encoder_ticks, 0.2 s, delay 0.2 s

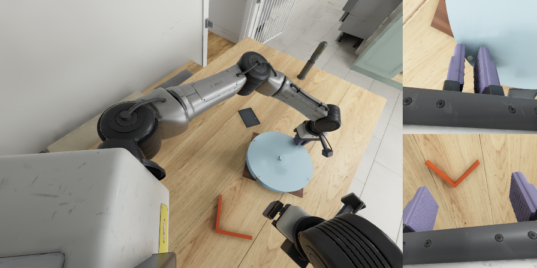R joints 84 14 -78 123 82 -98 67, 362 38 274, 13 11 -98, 64 -77 0, 94. L joints 82 40 -105 66 92 -69 -68, 629 345 66, 0 0 -100, -100 8 0, 15. Torso joints 548. Base. Camera 165 66 680, 4 49 -87, 100 -8 0
3005,2203,1164,3442,2976,930,2807,94,2978,2504,856,2798,3100,1261,1269,15,548,0,0,2048

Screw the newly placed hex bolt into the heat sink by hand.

2999,2205,1158,3443,2967,933,2806,94,2971,2502,858,2796,3095,1268,1856,15,554,0,0,2048
